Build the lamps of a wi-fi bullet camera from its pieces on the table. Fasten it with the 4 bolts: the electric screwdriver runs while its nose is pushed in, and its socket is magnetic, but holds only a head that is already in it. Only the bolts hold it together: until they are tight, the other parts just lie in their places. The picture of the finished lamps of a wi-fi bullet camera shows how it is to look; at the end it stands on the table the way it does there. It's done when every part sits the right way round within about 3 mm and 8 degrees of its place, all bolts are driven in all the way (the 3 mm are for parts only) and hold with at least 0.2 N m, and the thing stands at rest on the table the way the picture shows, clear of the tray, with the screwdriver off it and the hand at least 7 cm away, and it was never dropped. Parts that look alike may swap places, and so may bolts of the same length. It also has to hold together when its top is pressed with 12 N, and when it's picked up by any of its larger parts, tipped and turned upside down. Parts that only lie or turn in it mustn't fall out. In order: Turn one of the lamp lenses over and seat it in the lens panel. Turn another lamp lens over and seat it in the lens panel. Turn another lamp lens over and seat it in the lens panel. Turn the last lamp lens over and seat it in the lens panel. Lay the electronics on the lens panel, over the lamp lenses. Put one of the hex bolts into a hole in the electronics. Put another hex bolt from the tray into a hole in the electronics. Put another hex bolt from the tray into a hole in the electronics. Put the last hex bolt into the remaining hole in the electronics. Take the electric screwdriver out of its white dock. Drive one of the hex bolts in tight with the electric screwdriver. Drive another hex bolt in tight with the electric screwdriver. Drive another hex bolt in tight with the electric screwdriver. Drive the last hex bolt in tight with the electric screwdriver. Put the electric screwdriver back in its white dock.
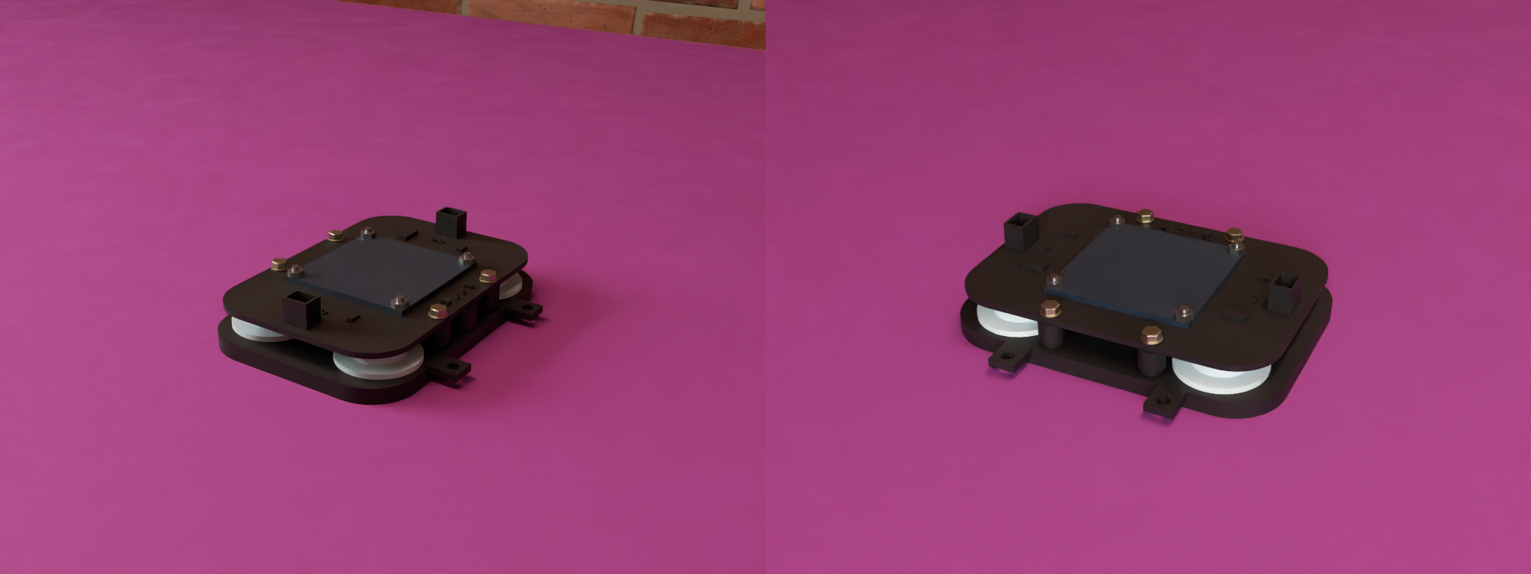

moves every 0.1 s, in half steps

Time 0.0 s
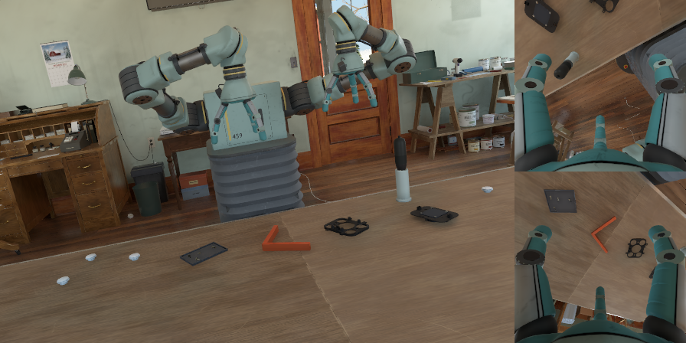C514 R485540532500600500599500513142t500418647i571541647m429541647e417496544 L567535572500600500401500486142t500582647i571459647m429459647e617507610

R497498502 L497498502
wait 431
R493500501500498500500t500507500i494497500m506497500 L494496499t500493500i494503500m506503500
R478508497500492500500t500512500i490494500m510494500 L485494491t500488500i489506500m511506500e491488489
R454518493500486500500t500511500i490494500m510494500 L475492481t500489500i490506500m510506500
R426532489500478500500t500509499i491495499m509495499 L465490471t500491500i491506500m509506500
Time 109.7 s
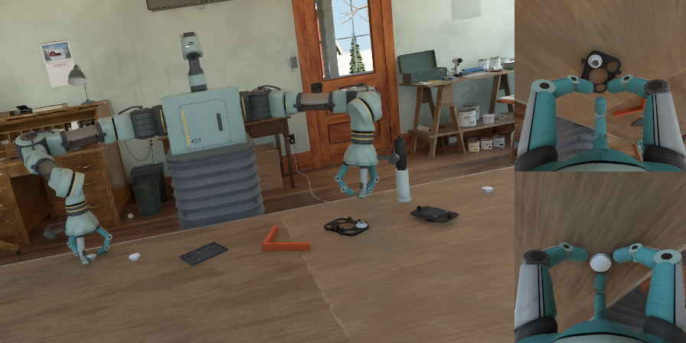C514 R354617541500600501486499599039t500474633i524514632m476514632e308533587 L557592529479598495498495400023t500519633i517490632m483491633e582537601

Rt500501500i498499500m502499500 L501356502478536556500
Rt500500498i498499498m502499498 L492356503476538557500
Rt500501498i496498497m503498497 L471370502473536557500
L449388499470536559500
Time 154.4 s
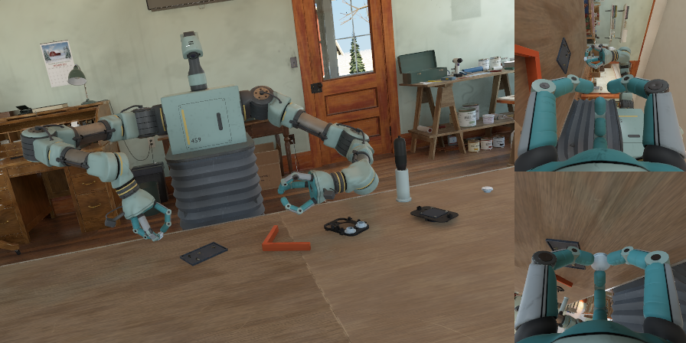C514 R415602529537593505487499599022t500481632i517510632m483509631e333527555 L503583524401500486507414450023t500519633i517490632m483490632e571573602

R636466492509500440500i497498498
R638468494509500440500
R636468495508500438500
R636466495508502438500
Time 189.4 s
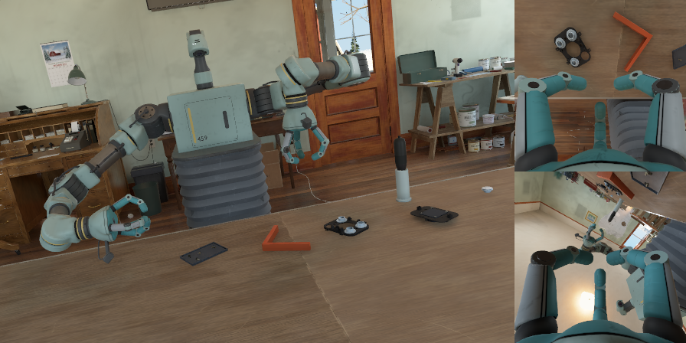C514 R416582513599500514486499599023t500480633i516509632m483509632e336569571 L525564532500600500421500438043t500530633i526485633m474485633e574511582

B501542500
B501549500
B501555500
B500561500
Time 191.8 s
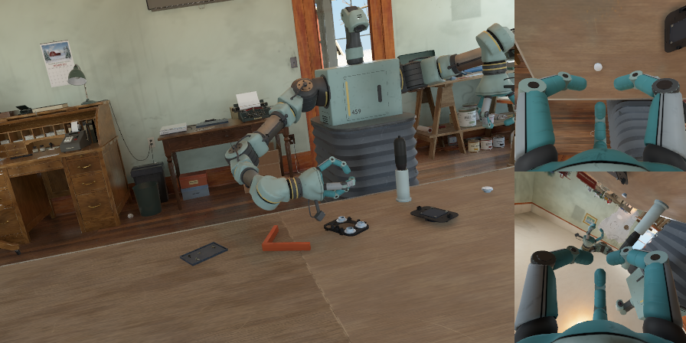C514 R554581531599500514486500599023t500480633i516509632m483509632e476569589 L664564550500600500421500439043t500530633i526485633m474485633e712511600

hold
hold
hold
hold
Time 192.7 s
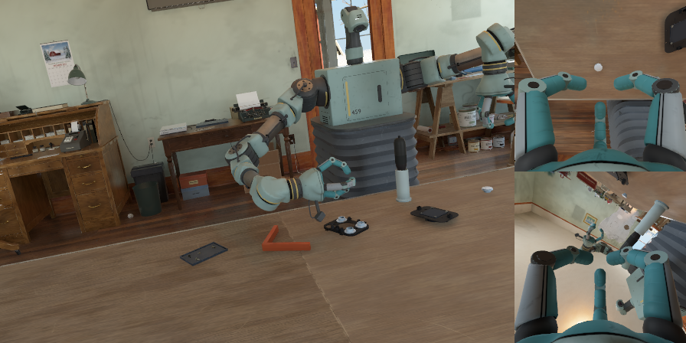C514 R554581531599500514486499599023t500480633i516509632m483509632e476569589 L664564550500600500421500439043t500530633i526485633m474485633e713511599

hold
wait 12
L501504504
L497520510
L497542515
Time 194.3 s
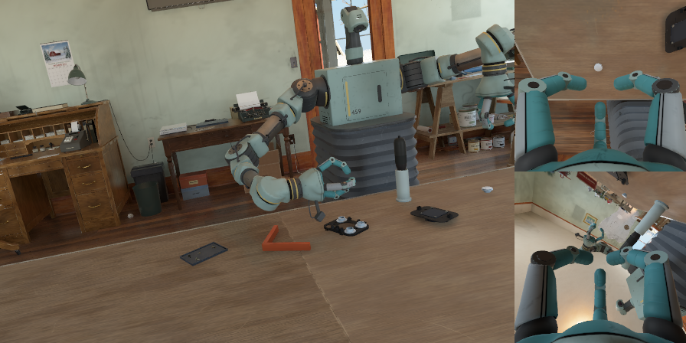C514 R554581531599500514486500599023t500480633i516509632m483509632e476569589 L663566550500600500421500439043t500530633i526485633m474485633e713511600

L494572525
L495596529
L494614535
L496622536
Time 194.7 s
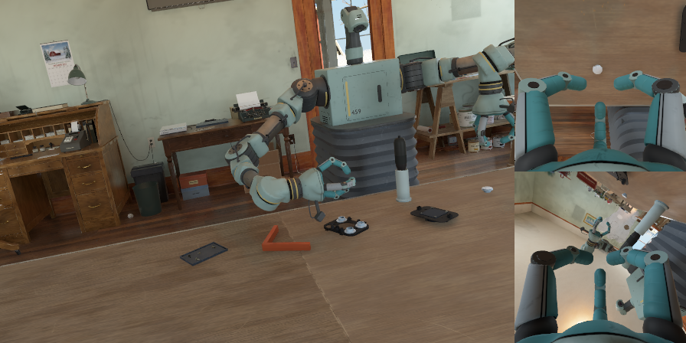C514 R554581531599500514486499599023t500480633i516509632m483509632e476569589 L662580554500600500421500439043t500530633i526485633m474485633e715519600

L494628538
L493626536
L493614531
L494598522
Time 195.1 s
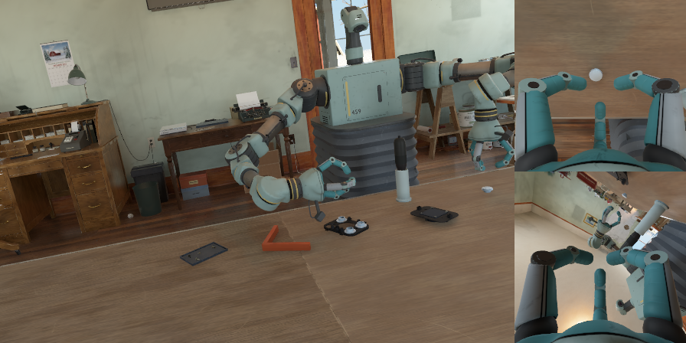C514 R554581531599500514486499599023t500480633i516509632m483509632e476569589 L662598559500600500421501439043t500530633i526485633m474485633e717531601

L497578515
L499560508
L499536506
hold
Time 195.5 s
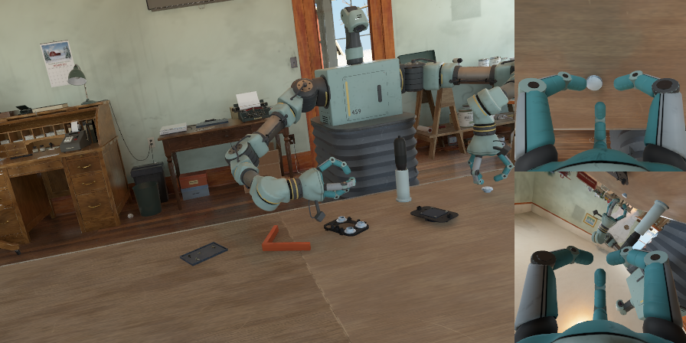C514 R554581531599500514486499599023t500480633i516509632m483509632e476569589 L661609560500600500421500439043t500530633i526485633m474485633e717537601

hold
L501500502
hold
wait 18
L507506509
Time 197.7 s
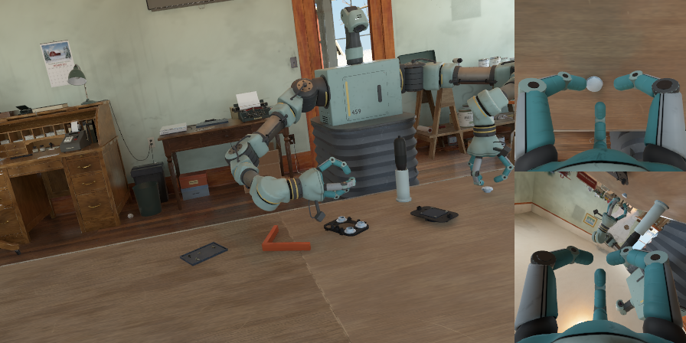C514 R554581531599500514486500599023t500480633i516509632m483509632e476569589 L661610560500600500421500439043t500530633i526485633m474485633e717538601

L514516517
L516526520
L514530517
L509530511
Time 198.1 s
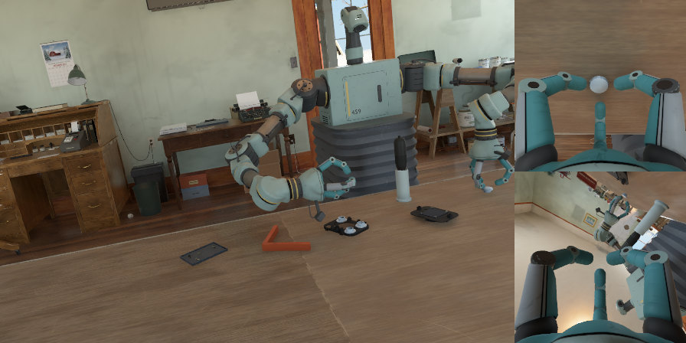C514 R554581531599500514486500599023t500480633i516509632m483509632e476569589 L663613562500600500421500439043t500530633i526485633m474485633e718539604

L505530506
L502522503
hold
hold
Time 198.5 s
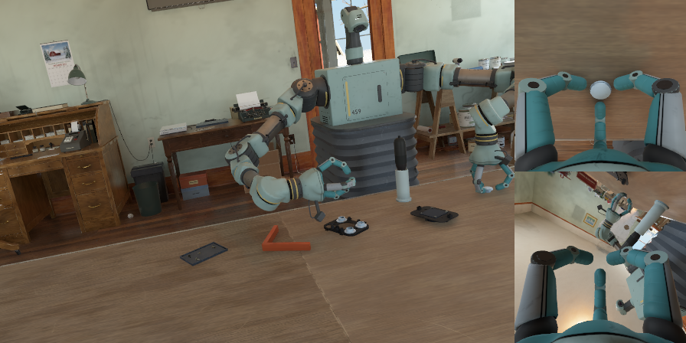C514 R554581531599500514486499599023t500480633i516509632m483509632e476569589 L664617563500600500421500439043t500530633i526485633m474485633e718542604

L500500503
Lt500496500i498501500m502501500
Lt500488500i491506500m510506500
Li490506500m510506500
Lt500499499i498501499m502501499
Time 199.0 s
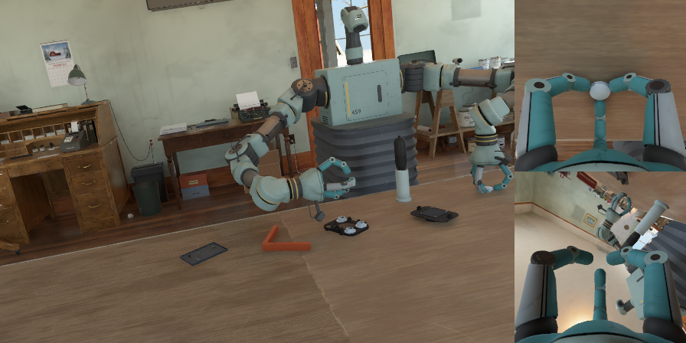C514 R554581531599500514486500599023t500480633i516509632m483509632e476569589 L664617563500600500421500439028t500521633i520489633m481489633e718542604

Lt500499498i496502497m503502497
Lm504502496
Lt500497499m504502498
hold
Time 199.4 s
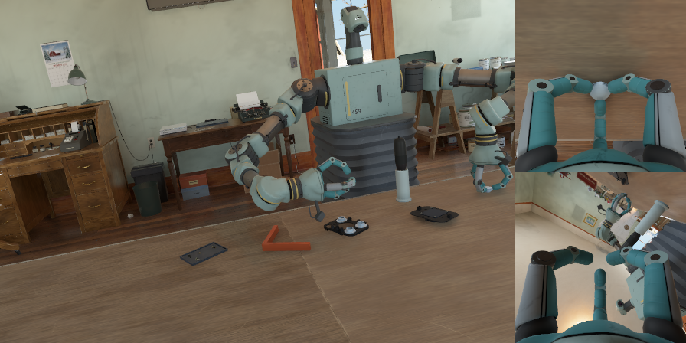C514 R554581531599500514486500599023t500480633i516509632m483509632e476569589 L664617563500600500421500439026t500521631i518490631m482489631e718542604

hold
hold
hold
Lm502502499
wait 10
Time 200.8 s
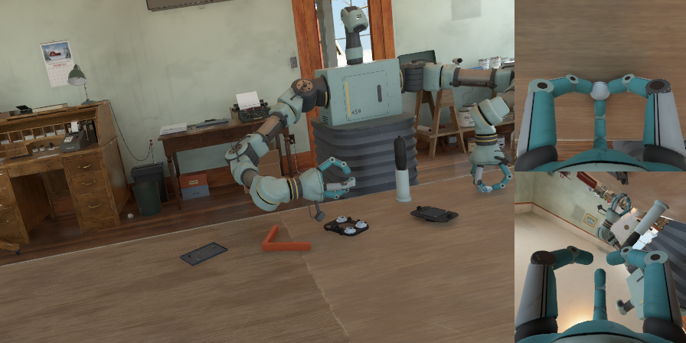C514 R554581531599500514486500599023t500480633i516509632m483509632e476569589 L664617563500600500421500439025t500520631i517490631m482489631e718542604

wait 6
R508500504 L501488502
R519508505 L503470500500500503500
R537512509 L494448492499500508500t500498499
R551508511 L476430478498500514500
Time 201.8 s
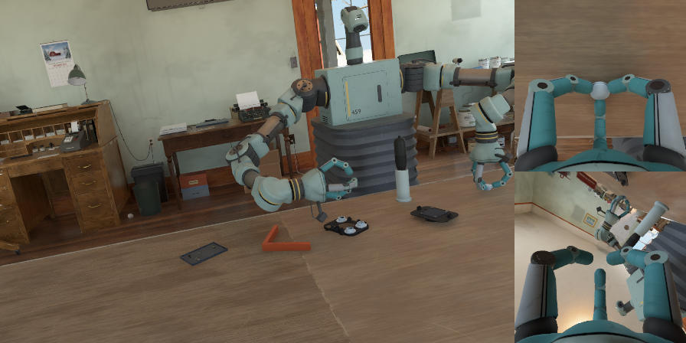C514 R556583531599500514486499599023t500480633i516509632m483509632e477570589 L664614563499600500421499438025t500520631i517490631m482489631e719540605

R559504510 L455424462497500525500
R555500508 L434426448495500542500
R542498508 L419434436492500555500
L410442431491500560500
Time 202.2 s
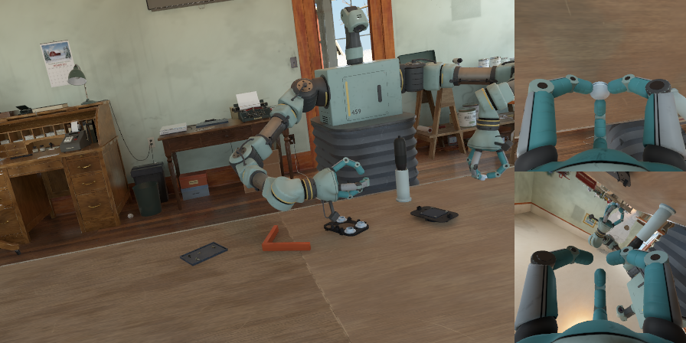C514 R564583532599500514486500599023t500480633i516509632m483509632e480572588 L655603556481598498423484439025t500520631i517490631m482489631e718539603

R514496505 L404446426490500561500
L401446425490500561500
R501498502 L398446425491500560500
L398448428491500560500t500497499i498502499m502502499
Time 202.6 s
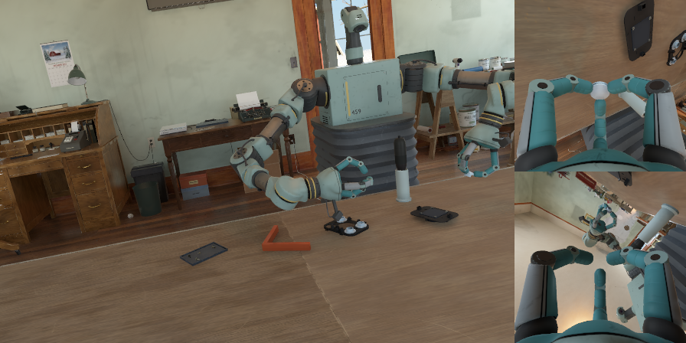C514 R566583532599500514486500599023t500480633i516509632m483509632e480573588 L639595544451587494432458440024t500520631i517490631m482490631e714545600

L394452433490500561500
L390458441491498563500
L383466452489498564500
L376474465491498563500m503502499
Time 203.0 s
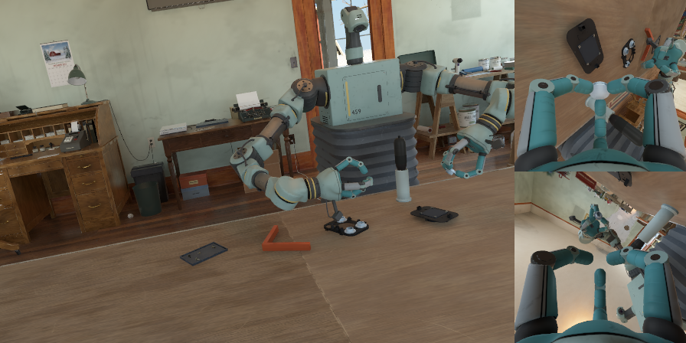C514 R566584532599500514486500599023t500480633i516509632m483509632e480573588 L621588534426567491449436442024t500519631i517490631m482490631e707555595

L370482480491498563500i497501500
L365488494490500561500
L363490503490500561500t500497499
L359492508491498560500
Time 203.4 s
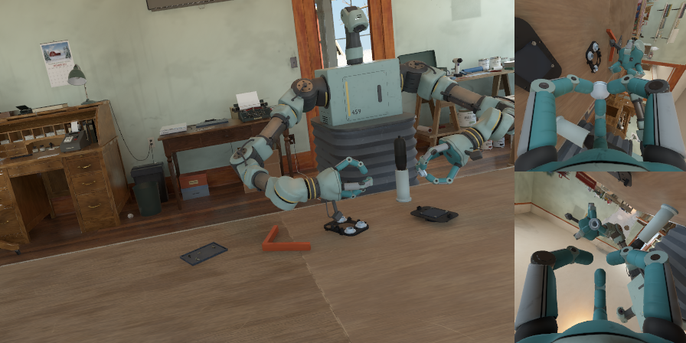C514 R566584532599500514486500599023t500480633i516509632m483509632e480573588 L600585531409539489473420446023t500519632i517490632m482490632e696570594

L365492509492498557500
L375494509493498553500
L397494507493498543500i497502498
L421496506496498534500
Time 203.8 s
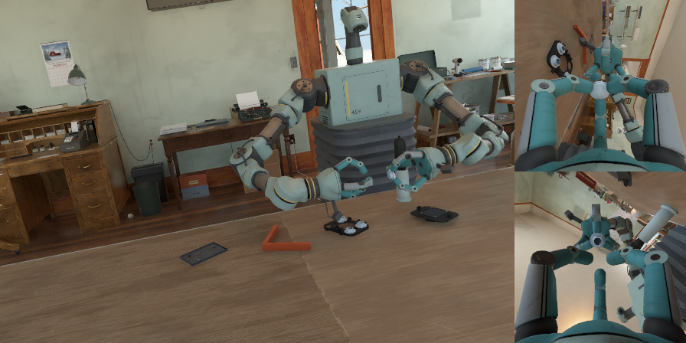C514 R566584532599500514486500599023t500480633i516509632m483509632e480573588 L579584532401511487497414449023t500519632i517490632m482490632e680586595

L448496505496498524500
L471498505498500514500
hold
hold
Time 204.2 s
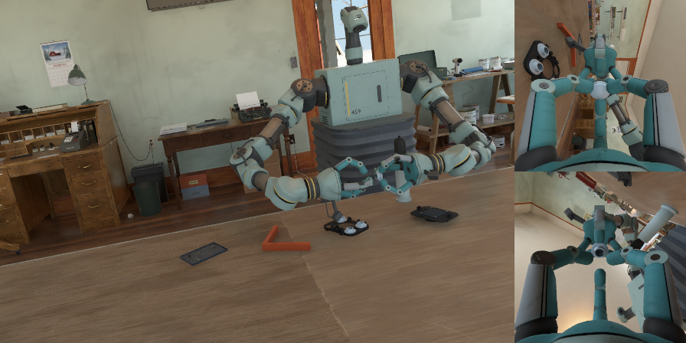C514 R566584532599500514486500599023t500480633i516509632m483509632e480573588 L573583532401501487506414450023t500518632i517490632m482490632e673591597

Lm504502498
Li496501498
hold
hold
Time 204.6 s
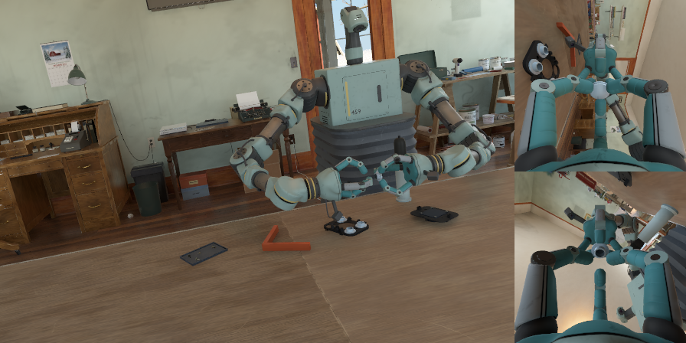C514 R566584532599500514486500599023t500480633i516509632m483509632e480573588 L572584533401500487506414450022t500518632i517490632m482490632e672592597

hold
L502496503
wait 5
Lm505501498
Lm504501498
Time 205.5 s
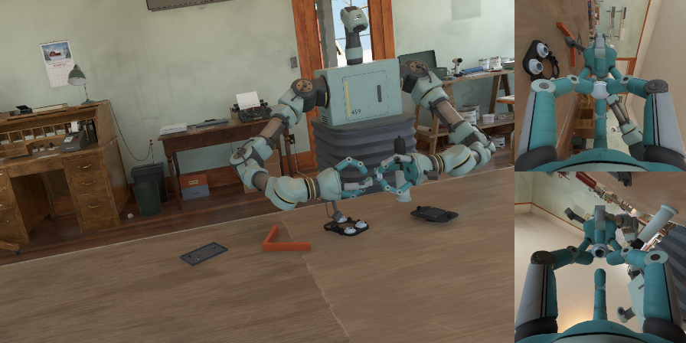C514 R566584532599500514486500599023t500480633i516509632m483509632e480573588 L573583533401500487506414450022t500518632i517490632m483490632e672592597

Li497501499m504501499
Lt500498498i496501498m504501498
Lt500498499i497502498m504502498
hold
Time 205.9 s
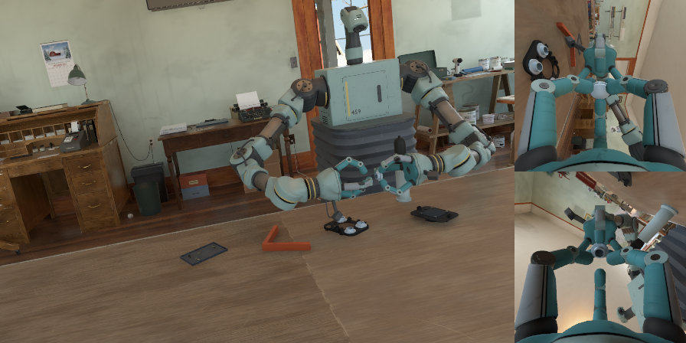C514 R566584532599500514486500599023t500480633i516509632m483509632e480573588 L573583533401500487506414450022t500518631i517491631m483490631e672592597

hold
hold
hold
Li496501498
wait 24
Lt500498498
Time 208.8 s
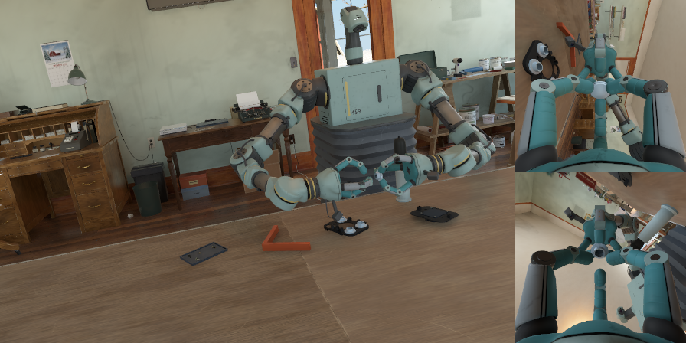C514 R566584532599500514486500599023t500480633i516509632m483509632e480573588 L573583533401500487506414450021t500518631i517491631m483490631e672592597

hold
hold
Lt500498499
hold
R505496503
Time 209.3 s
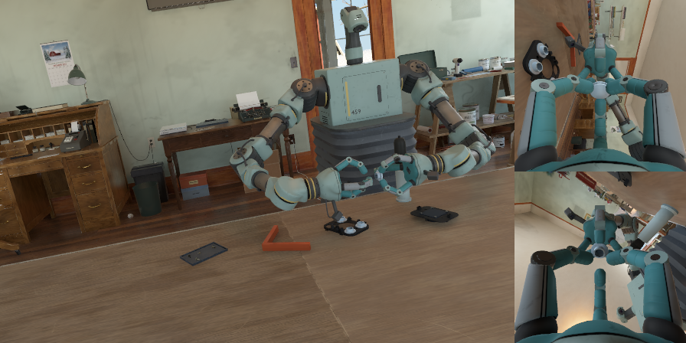C514 R566584532599500514486500599023t500480633i516509632m483509632e480573588 L573583533401500487506414450021t500518631i517491631m483490631e672592597

R514496505498498501500
R522496506500496503500
R528496506
R528498506500496503500
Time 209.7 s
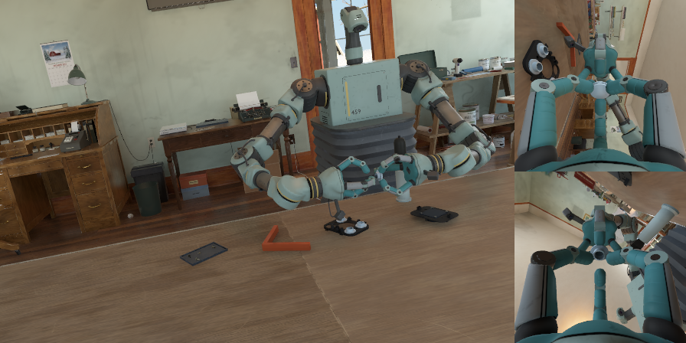C514 R568583533599501515485500599023t500480633i516509632m483509632e481573587 L573583533401500487506414450021t500518631i517491631m483490631e672592597

R528498506
R522498506
R517498505
hold
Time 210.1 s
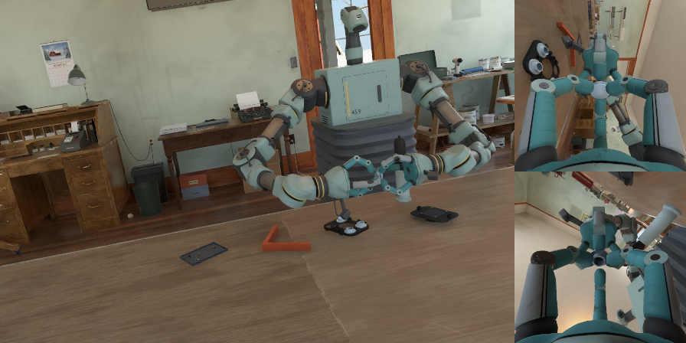C514 R571584533599502516484500599023t500480633i516509632m483509632e482573586 L573584533401500487506414450021t500518631i517491631m483490631e672592597

hold
hold
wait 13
R503496500500498500500
R507494499498496501500
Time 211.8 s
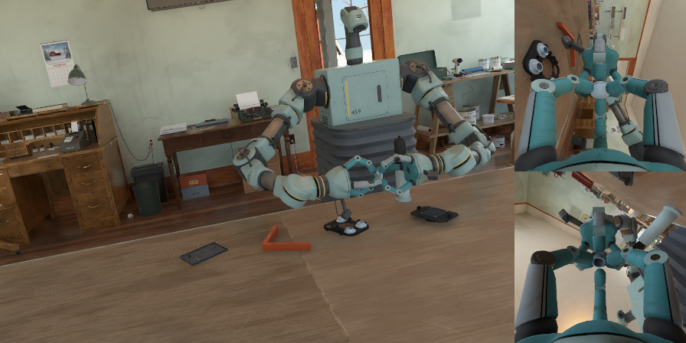C514 R572584533599502517483500599023t500480633i516509632m483509632e483573586 L573583533401500487506414450021t500518631i517491631m483490631e672592597

R509492498500496503500
R510494500 Lm504501498
R508496501
hold
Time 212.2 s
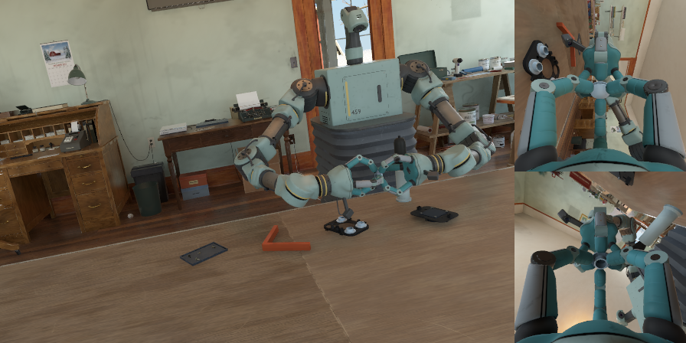C514 R573583533598503518482499598023t500480633i516509632m483509632e484573584 L573584533401500487506414450021t500518631i517491631m483490631e672592597

hold
hold
R502496503t500506500i496498500m504498500
hold
Rm504498500
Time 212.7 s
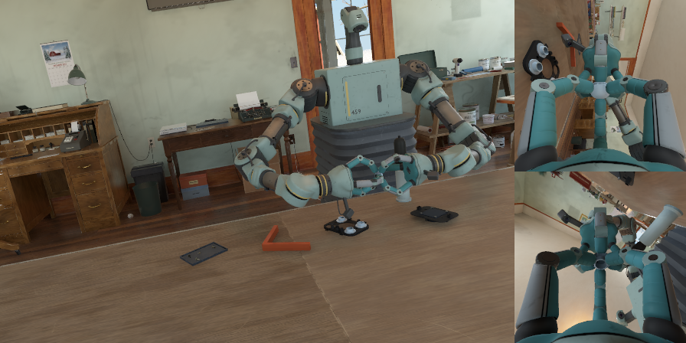C514 R573583533598503518482499598017t500485633i515508633m485508633e484573584 L573583533401500487506414450021t500518631i517491631m483490631e672592597

Rt500500499i498499499m501499499
hold
R505496503
R508496504t500500499
Ri499500499m501500499
hold
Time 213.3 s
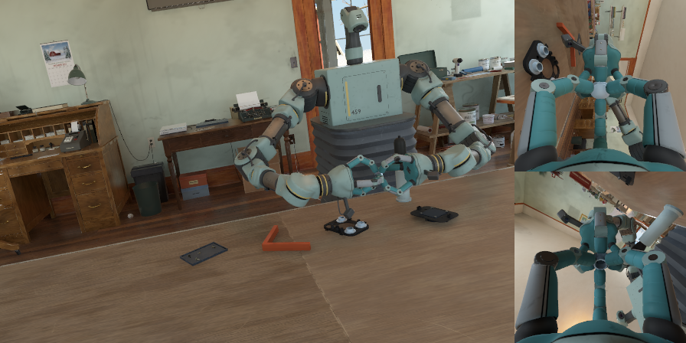C514 R574583533598503518482499598018t500484632i515508632m485508632e484573584 L573583533401500487506414450021t500518631i517491631m483490631e673591597

hold
hold
hold
Li496500499
hold
hold
hold
hold
hold
Li497501499
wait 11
Lt500499499i498501499m503501499
Lt500499500i499500500m501500500
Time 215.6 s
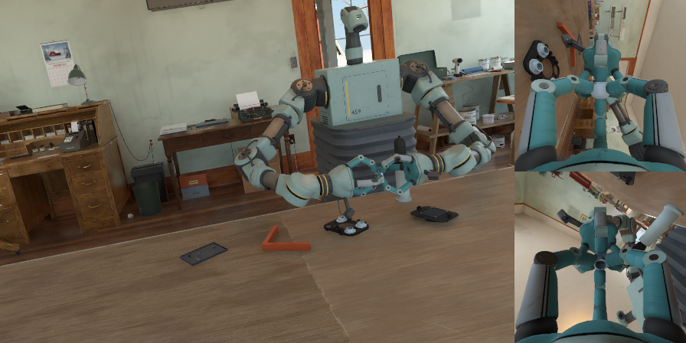C514 R574583533598503518482499598018t500484632i515508632m485508632e484573584 L573583533401500487506414450022t500518631i517490631m483490631e673591597

Lt500501500i501499500m499500500
Lt500502500i502499500m498499500
Lt500504500i503498500m497498500
Ri498499499 Lt500506500i504497500m496497500
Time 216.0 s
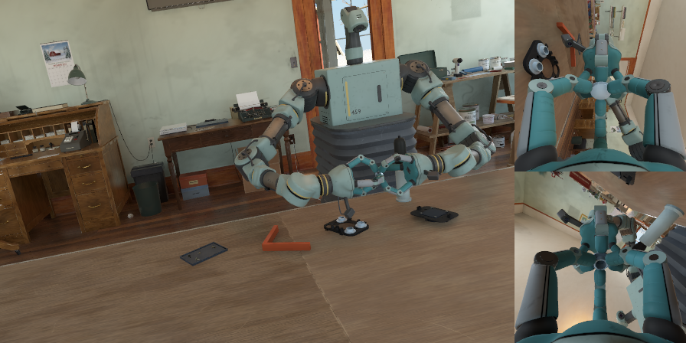C514 R574583533598503518482499598018t500484632i515508632m485508632e484573584 L573583533401500487506414450027t500520631i519489631m481489631e673592597

Lt500512503i508495501m493496501
Lt500511502i506496501
Lt500506501
Lt500501500
R497498502498500501500 L505496503t500499500
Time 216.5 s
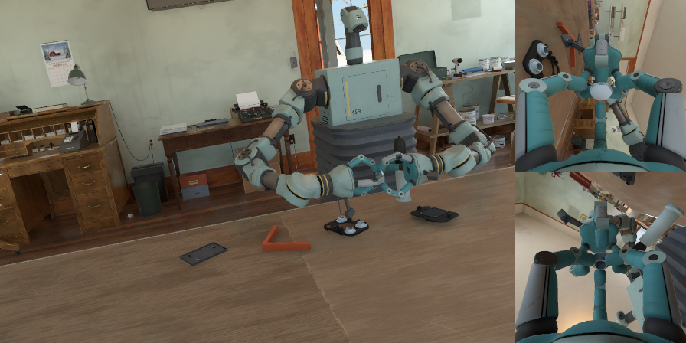C514 R574583533598503518482499598018t500484632i515508632m485508632e484573584 L573584533401500487506414450043t500531633i525485632m475486632e672592597

R482498499495500504500 L522496506499500496500i501500500m499499500
R465498497490498510500 L543494507501500492500
R449502497482496519500 L571486503502500486500
R443504499474494528500 L586478496503500478500
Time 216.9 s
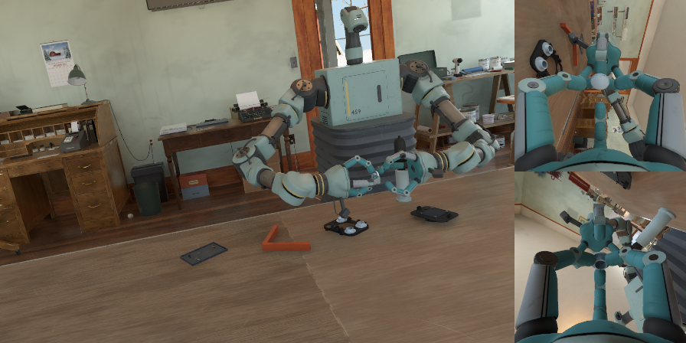C514 R571584532598506518482502598018t500484632i515508632m485508632e482571584 L576583533401503487504414450044t500530633i526485632m474485632e677590597

R446510502464492538500 L587470488505500461500
R454514506457490546500 L578464480507500444500
R455518507454488551500 L573458473510500431500
R456520509452486553500 L573456471511500426500
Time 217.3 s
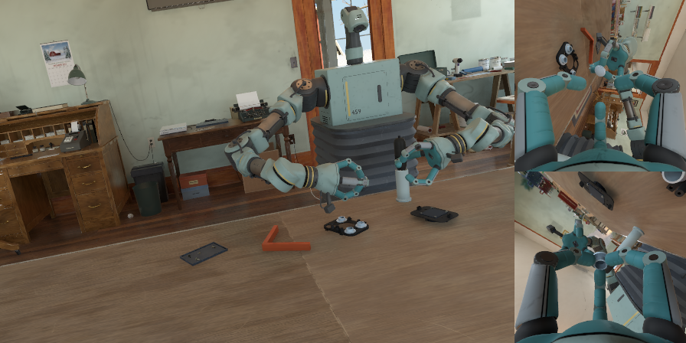C514 R562587533593532519474517595018t500484632i515508632m485508632e477562585 L590580530405528488482417447044t500530633i526485632m474485632e690574592

R456522509453484554500 L574456475511500426500
R457522510455480553500 L572458482509500424500
R457522510459476555500 L569466494509500424500
R456522512461474554500 L566474509511500423500
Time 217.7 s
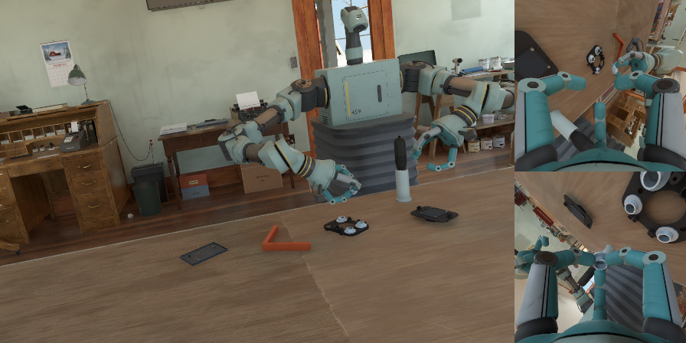C514 R554592534578561516459530586018t500484632i515508632m485508632e473554585 L601575527423563490452433443044t500530633i526485632m474485632e694548583

R455522510462472555500 L563486525511500423500
R456524509462472555500 L561496539511500423500
R457522510465468556500 L558504554511500423500
R460522511469466557500 L555512564509500424500
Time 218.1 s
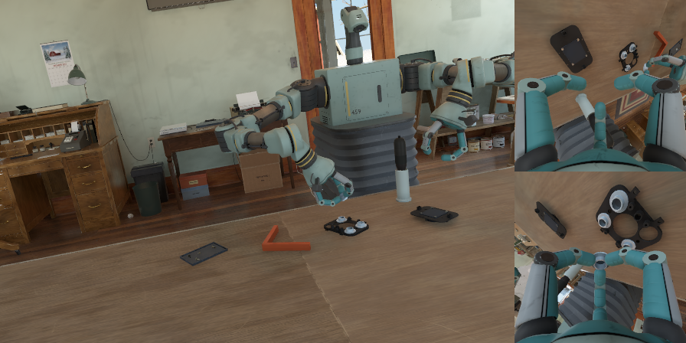C514 R546596535555583512438531572018t500484632i515508632m485508632e471547584 L611574531454589495430461440044t500530633i526485632m474485632e692528580

R460522511472464558500 L549516569509500427500
R462524510474464558500 L545520567508500433500
R466524509477462558500 L539516556508498445500
R471528508479464557500 L532512544505498458500
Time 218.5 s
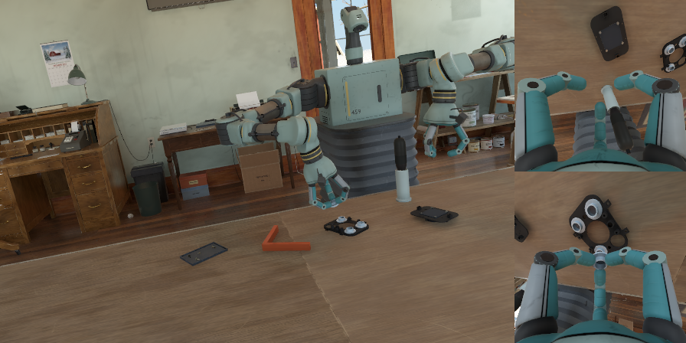C514 R539601536525597507418518555018t500484632i515508632m485508632e473541580 L619578541489599499421491439044t500530633i526485632m474485632e686516578

R476534508483470546500 L521506527503500475500
R479542509487478535500
R485546507493486523500
R491544505495490514500
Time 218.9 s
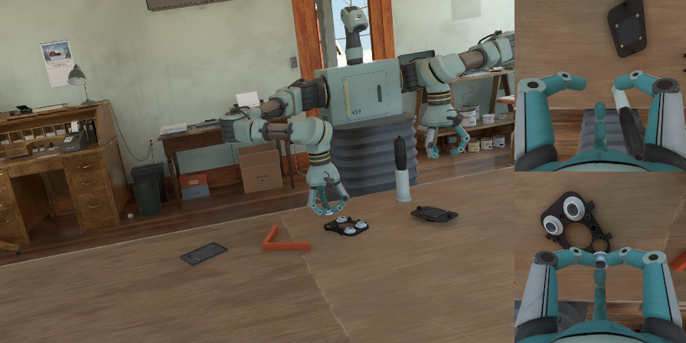C514 R535607536503600501409502542018t500484632i515508632m485508632e477540577 L622579544500600500421500439044t500530633i526485632m474485632e684513577

R495530504
R500516503
hold
Ri499499499
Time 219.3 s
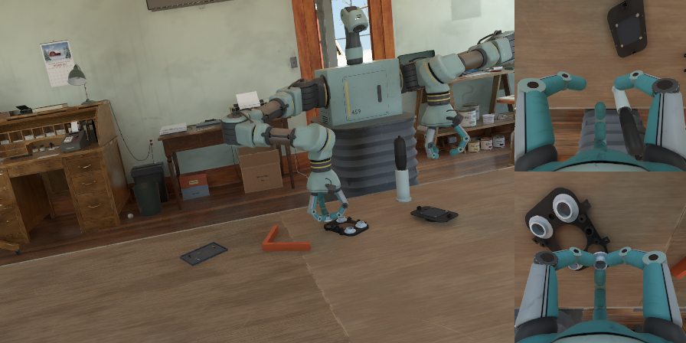C514 R534611536500600500408500539018t500484632i515508632m485508632e477541576 L622579544500600500421500439044t500530633i526485632m474485632e684512577

hold
hold
hold
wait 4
Rm501499499
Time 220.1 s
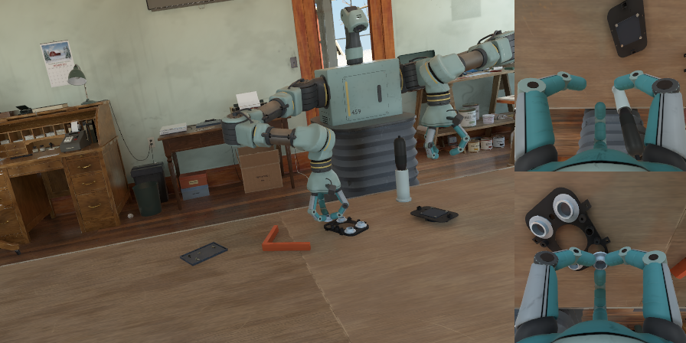C514 R534611536500600500408500539018t500484632i515508631m485508632e478541576 L622579544500600500421500439044t500530633i526485632m474485632e684512577

Rt500500501
hold
hold
Ri499500500
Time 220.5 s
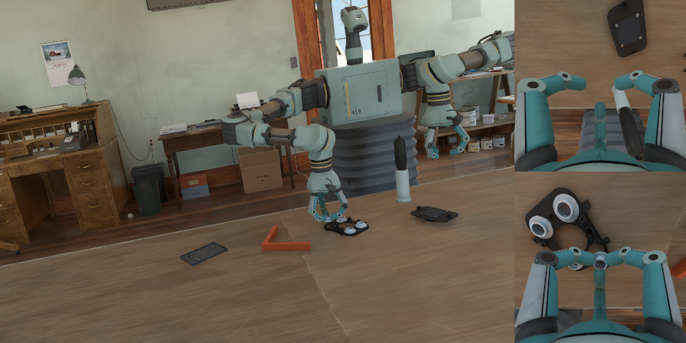C514 R534611536500600500408500539018t500483633i515508631m485508631e478541576 L622579544500600500421500439044t500530633i526485632m474485632e684512577

hold
Rt500500499
hold
Rt500501499i498499499m502500500
